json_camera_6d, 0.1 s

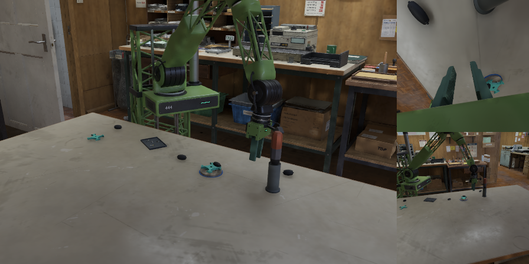R 200 96 1294, -9 95 30, -54 21 -82, 32. Base. Camera 599, 0 -94 -35
{"arm": {"position": [0.200, 0.096, 1.294], "rotation": [0.837, 0.239, -0.492, -0.539, 0.206, -0.817], "gripper": 0.032}, "base": [0.000, 0.000, 0.000]}

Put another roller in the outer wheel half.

{"arm": {"position": [0.243, 0.100, 1.288], "rotation": [0.906, 0.186, -0.380, -0.419, 0.271, -0.866], "gripper": 0.032}, "base": [0.000, 0.000, 0.000]}
